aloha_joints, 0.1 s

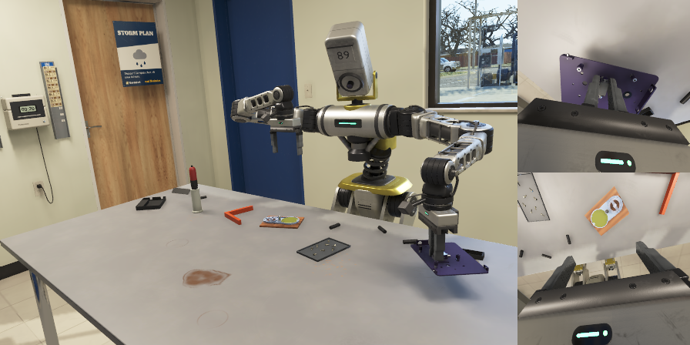R joints 106 44 -78 125 -67 101 -95, 313 -138 280, 0 0 -100, 0 -100 0, 110. L joints 81 61 -85 64 87 -85 -43, 496 483 97, 0 0 -100, -71 -70 0, 16. Torso joints 363. Base. Camera 1418 833 549, -68 -70 -23, -70 71 -9
[1.407, 1.073, -1.488, 1.118, 1.523, -1.480, -0.748, 0.14, 1.848, 0.769, -1.364, 2.184, -1.171, 1.769, -1.661, 1.00, 0.363, 0.000, 0.000, 0.000]

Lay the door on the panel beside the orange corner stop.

[1.404, 1.105, -1.483, 1.140, 1.525, -1.482, -0.741, 0.00, 1.846, 0.751, -1.364, 2.174, -1.175, 1.768, -1.672, 1.00, 0.363, -0.003, 0.000, 0.021]
